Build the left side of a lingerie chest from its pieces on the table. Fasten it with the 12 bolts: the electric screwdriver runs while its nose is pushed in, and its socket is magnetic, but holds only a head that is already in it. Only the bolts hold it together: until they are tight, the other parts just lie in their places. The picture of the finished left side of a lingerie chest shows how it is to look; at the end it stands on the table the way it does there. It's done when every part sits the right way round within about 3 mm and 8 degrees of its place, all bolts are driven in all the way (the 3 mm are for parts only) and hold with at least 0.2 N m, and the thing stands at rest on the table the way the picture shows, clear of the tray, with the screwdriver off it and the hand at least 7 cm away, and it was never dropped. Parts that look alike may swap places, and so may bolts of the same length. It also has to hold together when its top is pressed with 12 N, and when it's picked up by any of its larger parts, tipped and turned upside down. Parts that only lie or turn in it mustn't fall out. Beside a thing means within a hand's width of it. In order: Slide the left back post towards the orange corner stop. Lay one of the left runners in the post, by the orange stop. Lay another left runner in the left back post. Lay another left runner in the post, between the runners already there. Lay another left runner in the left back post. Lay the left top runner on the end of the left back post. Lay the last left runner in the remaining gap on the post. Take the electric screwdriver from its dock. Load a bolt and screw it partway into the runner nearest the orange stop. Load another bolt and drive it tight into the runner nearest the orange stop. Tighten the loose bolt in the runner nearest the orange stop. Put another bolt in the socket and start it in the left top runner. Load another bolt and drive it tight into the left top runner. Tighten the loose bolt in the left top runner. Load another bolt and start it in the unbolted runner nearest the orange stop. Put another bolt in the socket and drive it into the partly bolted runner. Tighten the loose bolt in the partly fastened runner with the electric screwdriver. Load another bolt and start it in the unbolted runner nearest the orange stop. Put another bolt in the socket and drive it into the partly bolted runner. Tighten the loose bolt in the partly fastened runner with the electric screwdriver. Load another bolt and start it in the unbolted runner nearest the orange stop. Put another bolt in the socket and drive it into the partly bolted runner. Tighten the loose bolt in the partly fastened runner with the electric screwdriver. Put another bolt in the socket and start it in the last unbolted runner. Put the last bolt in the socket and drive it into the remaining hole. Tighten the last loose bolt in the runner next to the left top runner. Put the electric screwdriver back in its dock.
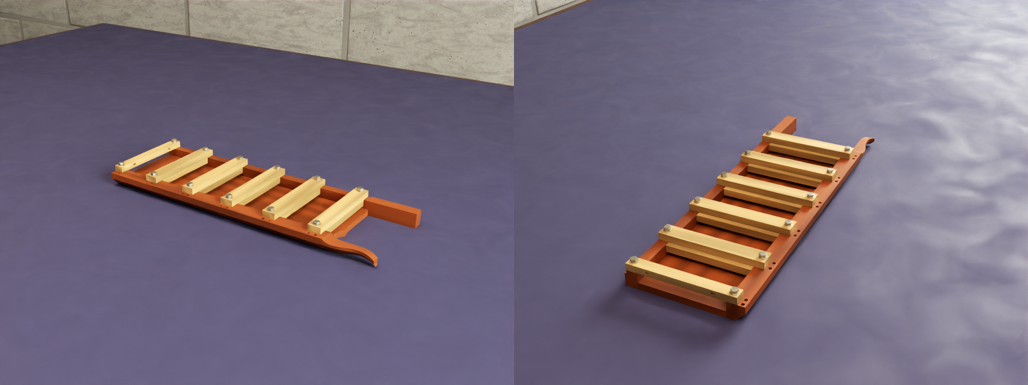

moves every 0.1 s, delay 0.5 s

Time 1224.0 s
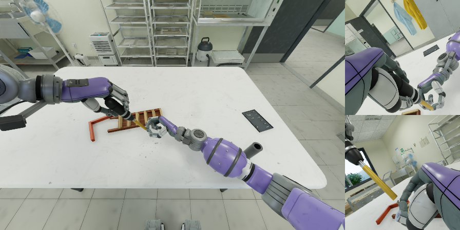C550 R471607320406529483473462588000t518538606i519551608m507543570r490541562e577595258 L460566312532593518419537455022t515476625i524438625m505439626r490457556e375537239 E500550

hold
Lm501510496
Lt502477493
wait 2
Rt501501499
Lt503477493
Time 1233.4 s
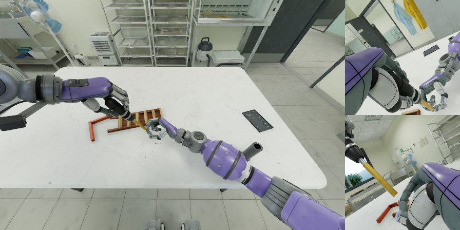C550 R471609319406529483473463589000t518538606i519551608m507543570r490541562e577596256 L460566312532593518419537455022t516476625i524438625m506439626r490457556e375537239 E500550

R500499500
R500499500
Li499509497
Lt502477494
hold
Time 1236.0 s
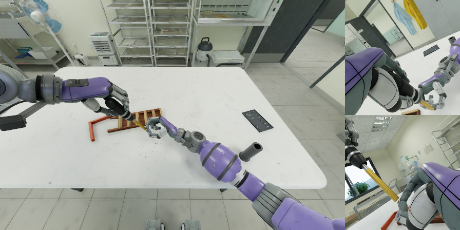C550 R470606319404520482475456586000t518538606i519551608m507543570r490541562e571600253 L460566312532593518419537455022t516475625i524438625m505439626r490457556e375537239 E500550

hold
R500500500
hold
hold
hold
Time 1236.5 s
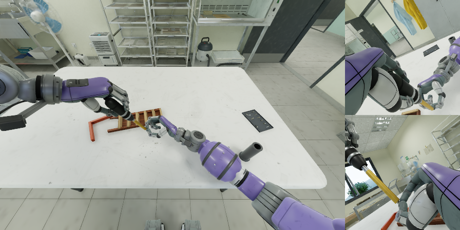C550 R470606320404520482475456586000t518538606i519551608m507543570r490541562e571599253 L460566312532593518419537455022t516475625i524438625m505439626r490457556e375537239 E500550

hold
hold
hold
Lt500478494
hold
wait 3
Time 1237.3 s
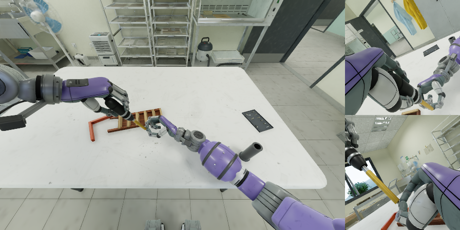C550 R470605320404520482475456586000t518538606i519551608m507543570r490541562e571599253 L460566312532593518419537455022t516475625i524438625m505439626r490457556e375537239 E500550

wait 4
R500500500499500501500
R499499500497501501500
R499500499493502503500 Li498510497
R499501499490503504500t500501500
R499501498487503505500
R499501498486503506500
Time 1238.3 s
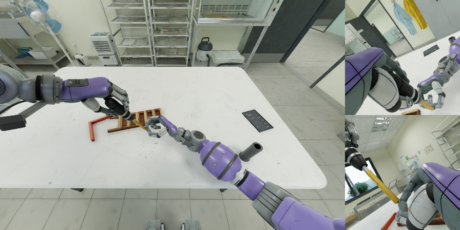C550 R470605320404520482475456586000t518538606i519551608m507543570r490541562e571600253 L460566312532593518419537455022t515475625i524438625m505439626r490457556e375537239 E500550

R500501498487503506500
R499501498488504505500e497504490 Lt502478493
R499500499492502503500
R499500499496501501500t500502499e497502495
R500499500
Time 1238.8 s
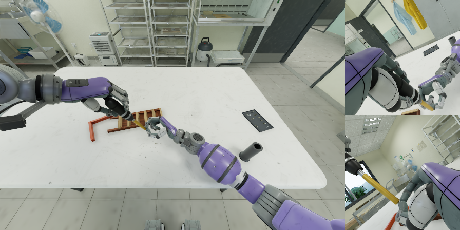C550 R470605319402511483481469593000t517538606i519551608m507543570r490541562e571600250 L460566312532593518419537455022t514475625i524438625m505439626r490457556e375537239 E500550

hold
Lt502478494
hold
hold
hold
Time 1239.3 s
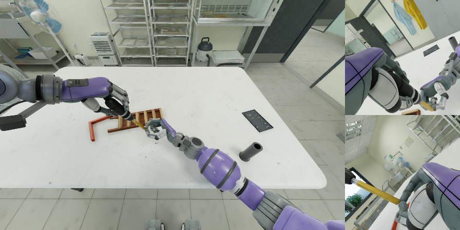C550 R470606319401503486486483597000t517538606i519551608m507543570r490541562e570602247 L460566312532593518419537455022t515475624i524438625m505439626r490457556e375537239 E500550

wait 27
Li498510496
hold
hold
hold
hold
hold
hold
hold
hold
hold
hold
R500500500i500499499
Rt500501500i500499500
Rt500499500i500501500
Rt500498500
Rt500497500i500503500
Rt500497500i499503500
Rt500494500i499509500m500500501r500500501
Rt500495501i498511500m500500502r500500502
Rt500498500i498510500m500500502r500500503
Ri499503500m500500502r500500503
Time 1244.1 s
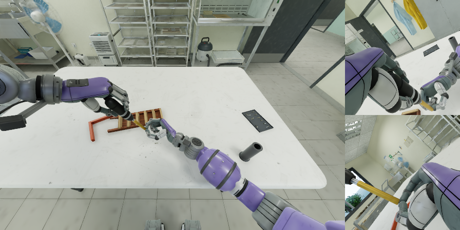C550 R470606319401503486486482597000t517537606i519551608m507544570r490541562e570602247 L460566312532593518419537455022t515476624i523438625m505439626r490457556e375537239 E500550

Rt500497500i500503500m500500502
hold
hold
Rt500499500m500500501
L499498499
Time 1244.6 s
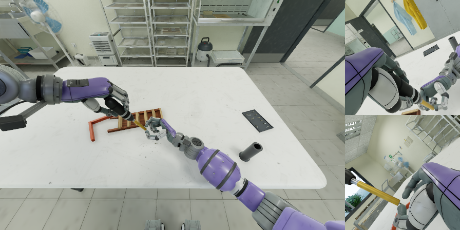C550 R470605319401503486486482597007t517531607i518564608m507544572r490540564e570602247 L460566312532593518419537455022t515476624i523438625m505439626r490457556e375537239 E500550

R503500501 L499496499
R506500501 L498493499
R510500502 L497490498
R510500504500499500500 L495490499
R505499512500497498500 L489498504499501501500
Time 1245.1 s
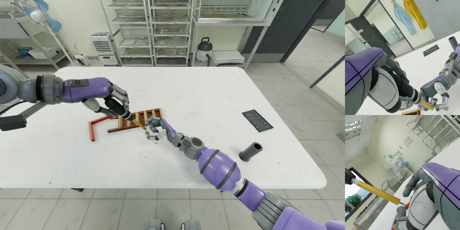C550 R470605319401503486486482597011t517528607i518566608m507544574r490541565e570602247 L460566312532593518419537455022t515476624i523438625m505439626r490457556e375537239 E500550

R498498523500494495500 L482508512498501502500
R493496533500491491500 L474515519497501503500
R492494539499490487500 L468518523497502503500
R493493540500491484500 L464518525498502503500
R494494538500493483500e499456556 L462517525499501502500
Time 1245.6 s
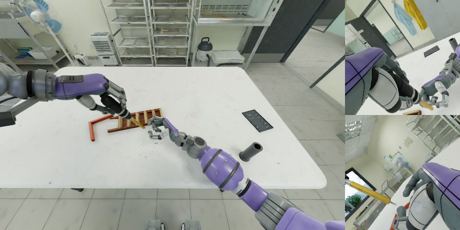C550 R473606320401503485485483597011t517529607i518566608m507543574r490541565e572600249 L458563311532593518419537455022t515476624i523438625m505439626r490457556e375535237 E500550

R494494535500495482500 L458514523
R495494532500498483500 L456512520500500499500
R495494527500500485500 L455513515501500498500
R495494523499501487500 L456517511502499497500
R496495519499501490500 L462520506503498497500m500511494
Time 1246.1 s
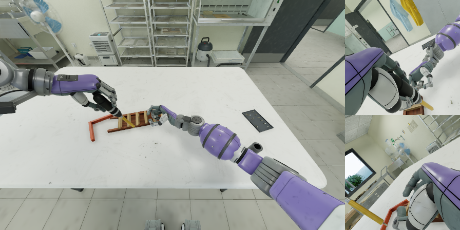C550 R470604337407522471468488594011t517529607i518566608m507543574r490541565e572584277 L443571322528595513416531456022t515476624i523438625m505439626r490457556e376542241 E500550

R497496516500501493500 L470523503503498496500
R498498509 L480524501503498496500e500506497
R499500503500500498500 L489523501503499497500
L496518500i499509497
L500513501
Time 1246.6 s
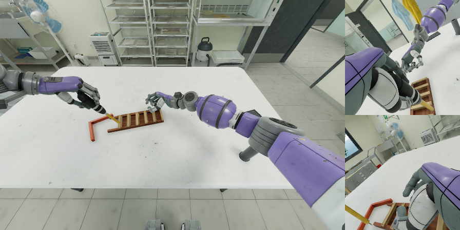C550 R468602351416545468463498593011t517529607i518566608m507543574r490541565e567567292 L420579330532594515417535456022t515476624i523438625m505439626r490457556e377546242 E500550

L501508500m500511495
hold
hold
hold
hold
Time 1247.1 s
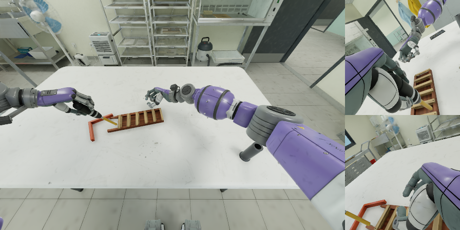C550 R468603354419549469464500593011t517529607i518566608m507543574r490541565e566566293 L414592330537591519420541457022t515476624i523438625m505440625r490457556e378552241 E500550

hold
hold
hold
hold
hold
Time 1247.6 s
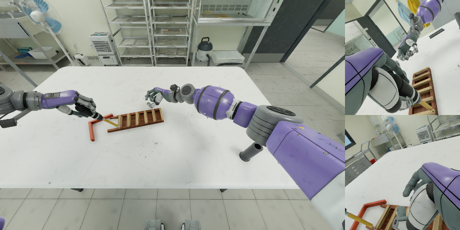C550 R468603354419549469464500593011t517529607i518566608m507543574r490541565e566566293 L414593330536591519420541457022t515476624i524438625m505440625r490457556e378552241 E500550

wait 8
Lt503477493
hold
hold
Li498510497m500510496
Lt501477494
hold
Lt501478494m500511495
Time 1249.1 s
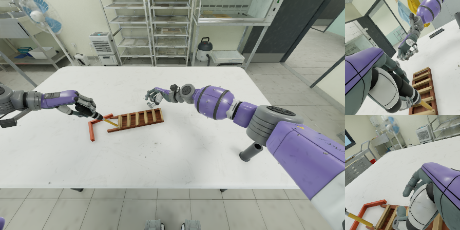C550 R468603354419549469464500593011t517529607i518566608m507543574r490541565e566566293 L414593330536591519420541457022t515476624i524438625m505440625r490457556e378552241 E500550

hold
hold
hold
hold
hold
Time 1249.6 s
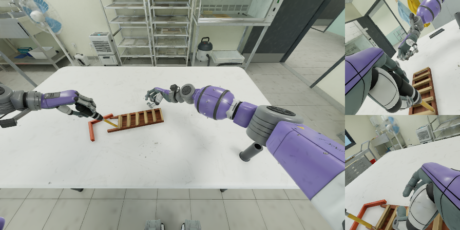C550 R468603354419549469464500593011t517529607i518566608m507543574r490541565e566566293 L414593330536591519420541457022t515475625i523437625m505439626r490457556e378552241 E500550

hold
hold
hold
hold
hold
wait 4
